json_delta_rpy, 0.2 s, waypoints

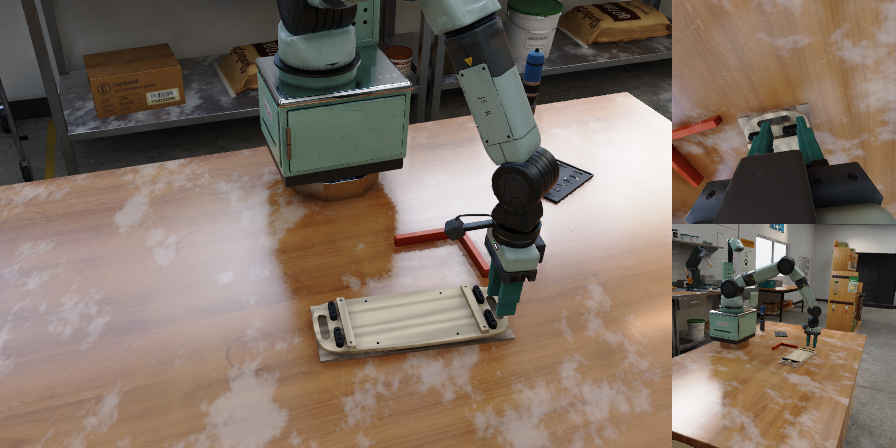R 496 125 812, 0 0 -100, 98 -18 0, 35. Camera 1178 -361 1541, -77 24 -59, 30 95 0

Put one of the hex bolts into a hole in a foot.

{"arm": {"position": {"x": -22.6, "y": 28.0, "z": 20.0}, "rotation": {"roll": -0.5, "pitch": 0.1, "yaw": -5.0}, "grip": 0.29}}
